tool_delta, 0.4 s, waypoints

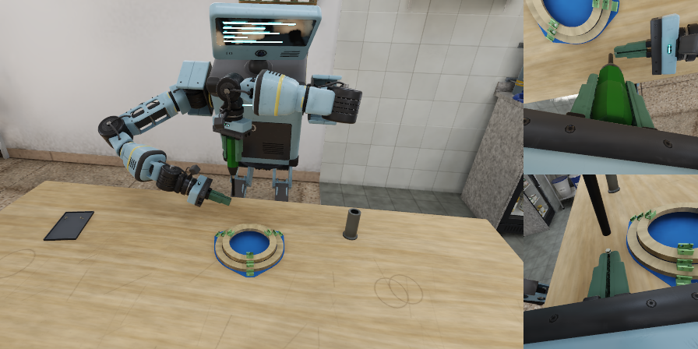R -103 581 891, 93 34 -11, -12 2 -99, 2. L -80 408 883, 0 100 1, -85 -1 53, 34. Base. Camera 656, 1 47 88, 100 -2 0

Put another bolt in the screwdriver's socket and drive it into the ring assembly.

R504499514500501499498 L500500499500500500467 B500500500
